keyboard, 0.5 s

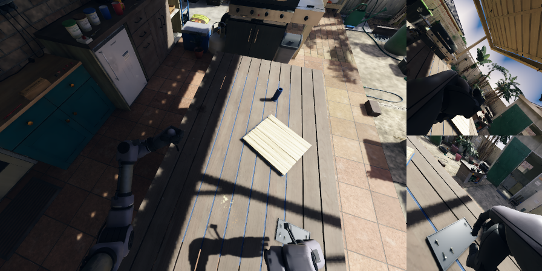R 381 733 -89, 0 100 0, 100 0 0, 5, tips 15 32 108, 22 61 110, 5 44 74, -11 40 66, -27 37 59. L -75 528 288, 93 -11 -35, -34 7 -94, 0, tips 35 -63 103, 21 -37 69, 5 -36 69, -11 -32 63, -26 -32 57. Base. Head 0 60. Camera 1594, 0 87 50, 100 0 0

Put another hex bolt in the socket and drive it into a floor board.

L> index 0 -1 0 B 1 0 0.0
